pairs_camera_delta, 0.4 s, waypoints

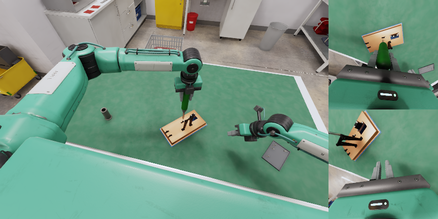R 337 121 674, -35 29 89, 94 14 32, 13. L 105 -55 659, 4 57 82, 99 -10 2, 33. Base. Camera 773, 0 -57 -82

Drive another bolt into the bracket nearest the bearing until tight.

R: position x=+51 y=+13 z=+9 rotation rx=-11.4 ry=+14.4 rz=+24.4 | L: position x=+2 y=+16 z=+18 rotation rx=+1.4 ry=-1.9 rz=+0.1 grip=-10 | base forward=+0 left=+0 turn_left=+0.0
